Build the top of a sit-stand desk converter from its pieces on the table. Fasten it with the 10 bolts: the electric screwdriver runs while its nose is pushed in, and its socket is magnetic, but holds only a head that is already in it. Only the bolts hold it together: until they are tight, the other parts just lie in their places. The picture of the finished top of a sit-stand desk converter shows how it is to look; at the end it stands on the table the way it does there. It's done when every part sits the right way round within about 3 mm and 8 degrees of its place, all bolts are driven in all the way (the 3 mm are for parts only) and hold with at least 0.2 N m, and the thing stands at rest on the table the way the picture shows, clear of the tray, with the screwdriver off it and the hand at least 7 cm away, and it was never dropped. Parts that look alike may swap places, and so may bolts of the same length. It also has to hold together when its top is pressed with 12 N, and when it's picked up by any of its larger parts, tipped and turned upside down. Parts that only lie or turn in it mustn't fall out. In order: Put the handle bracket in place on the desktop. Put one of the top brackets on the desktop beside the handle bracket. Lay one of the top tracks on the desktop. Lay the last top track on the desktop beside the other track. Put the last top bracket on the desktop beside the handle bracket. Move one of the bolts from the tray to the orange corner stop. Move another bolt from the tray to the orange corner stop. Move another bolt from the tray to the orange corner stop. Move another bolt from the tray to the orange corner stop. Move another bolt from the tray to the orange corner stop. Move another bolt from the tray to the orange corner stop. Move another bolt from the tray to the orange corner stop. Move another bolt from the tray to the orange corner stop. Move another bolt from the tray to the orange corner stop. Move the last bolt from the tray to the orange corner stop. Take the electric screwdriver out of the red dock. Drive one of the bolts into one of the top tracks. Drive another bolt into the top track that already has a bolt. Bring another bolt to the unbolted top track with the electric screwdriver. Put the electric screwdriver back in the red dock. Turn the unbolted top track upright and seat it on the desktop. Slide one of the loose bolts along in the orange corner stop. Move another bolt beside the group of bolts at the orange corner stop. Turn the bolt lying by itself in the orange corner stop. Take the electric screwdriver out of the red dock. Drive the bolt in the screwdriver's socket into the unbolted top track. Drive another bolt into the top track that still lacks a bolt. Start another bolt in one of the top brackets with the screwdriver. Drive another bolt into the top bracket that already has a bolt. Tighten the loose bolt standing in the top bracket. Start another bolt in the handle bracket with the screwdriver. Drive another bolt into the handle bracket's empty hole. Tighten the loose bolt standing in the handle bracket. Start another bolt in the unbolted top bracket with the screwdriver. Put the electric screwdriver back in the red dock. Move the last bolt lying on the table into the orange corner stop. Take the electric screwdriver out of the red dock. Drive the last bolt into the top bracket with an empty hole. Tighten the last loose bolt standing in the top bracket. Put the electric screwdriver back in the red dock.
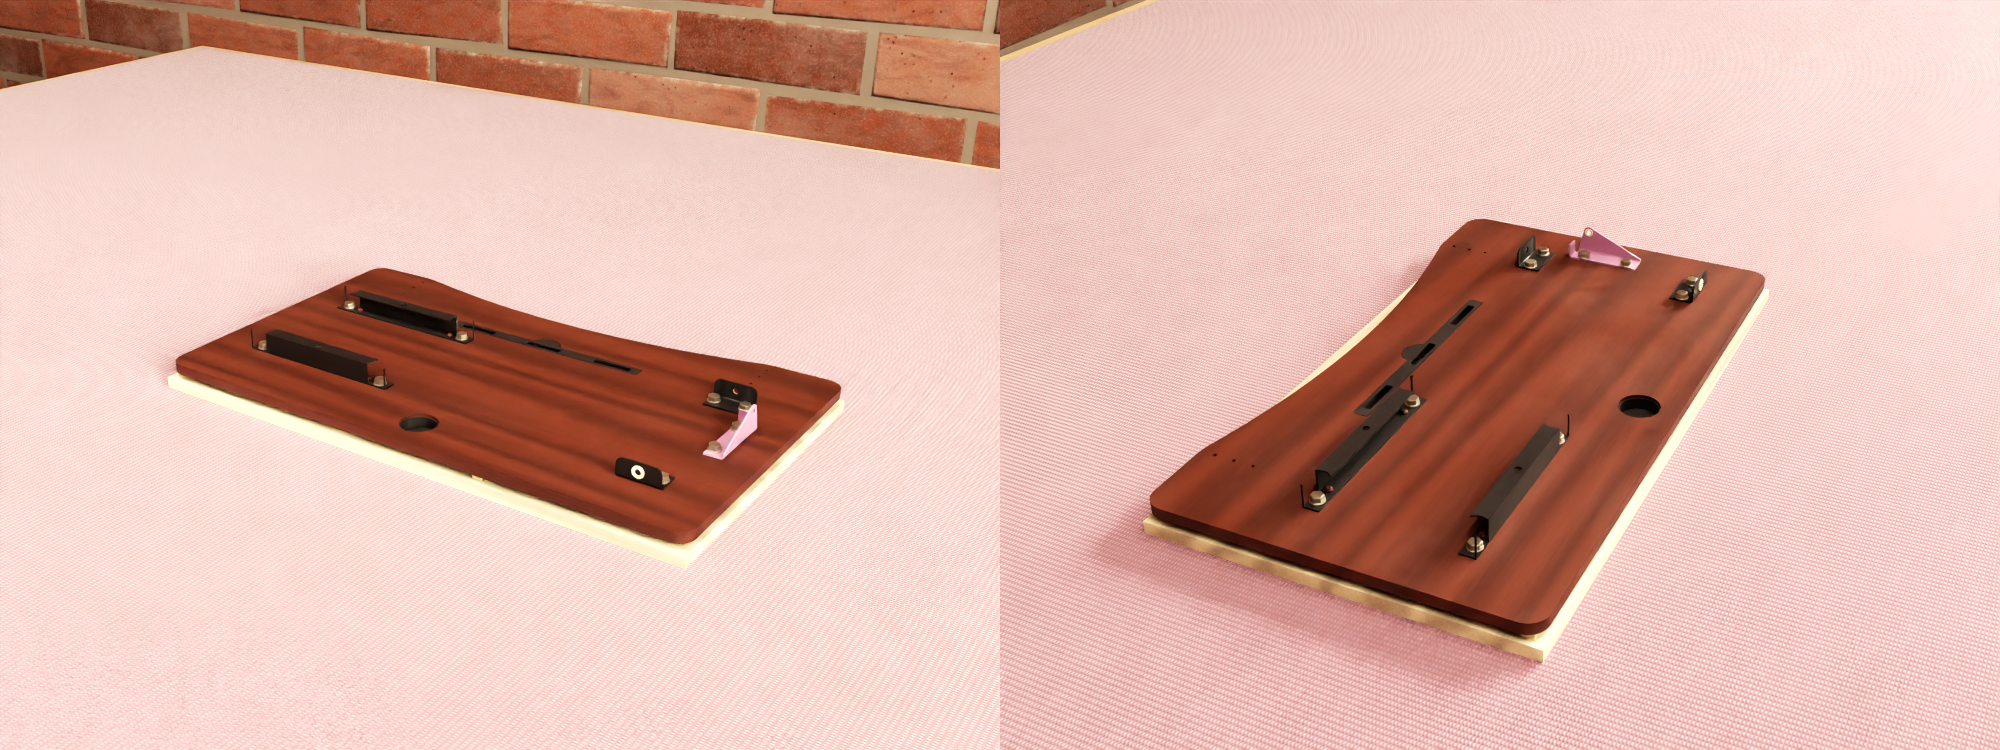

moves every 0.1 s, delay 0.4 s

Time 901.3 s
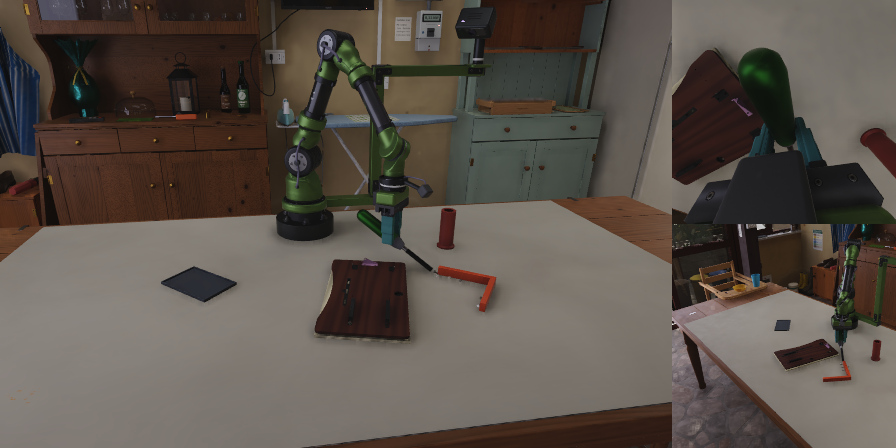C521 R535614508500600496550504586032e501501553

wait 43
R499496500
R498493501
R497491500500499500500
R497491497500497500500
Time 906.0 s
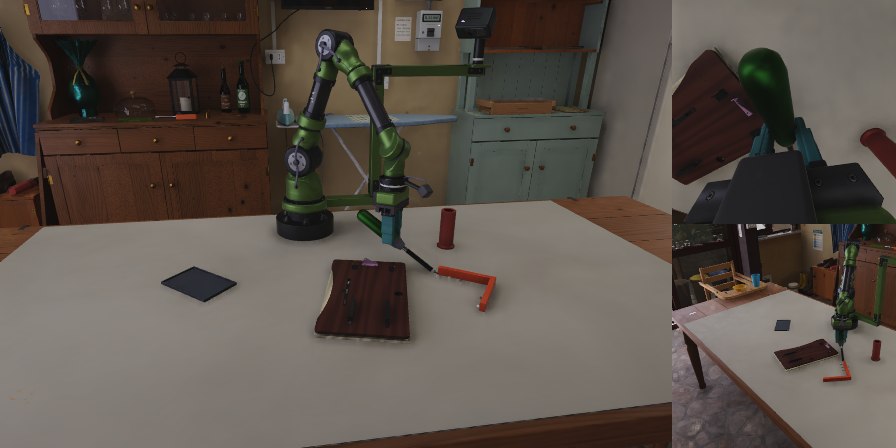C521 R535614508500600496550504586032e500501552

R497492493500494500500e492499496
R497493489500490500500
R496493485500487500500
R495494483500484500500
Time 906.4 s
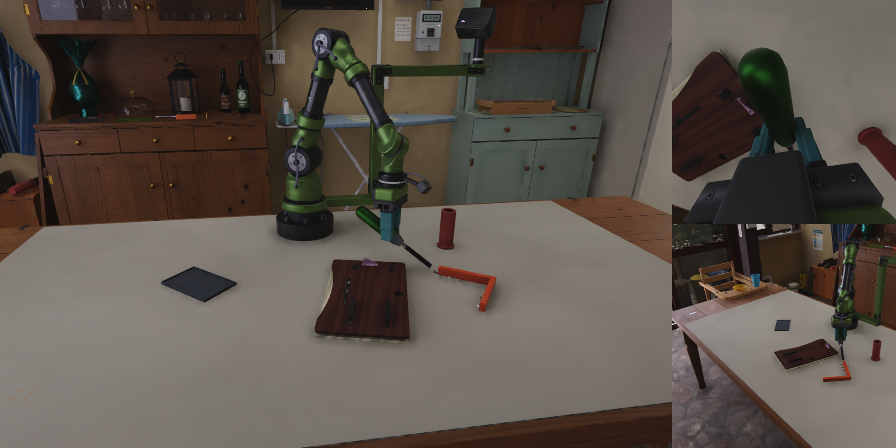C521 R534611508500600496549504587032e498500553

R495495481500483500500
R497496480500482500500
R498497480500482501500
R499497480500482501500
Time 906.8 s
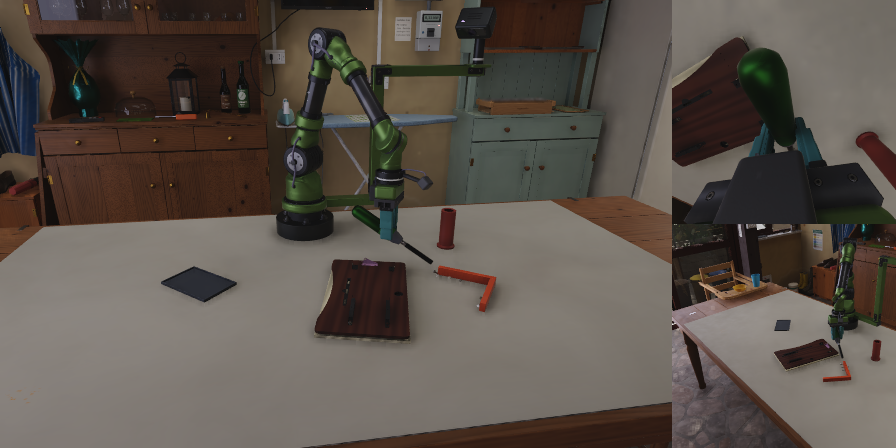C521 R532608503501600496534504594032e495500551

R500498479500482500500
R501498479500482500500
R502499479500482500500
R503499480500483500500
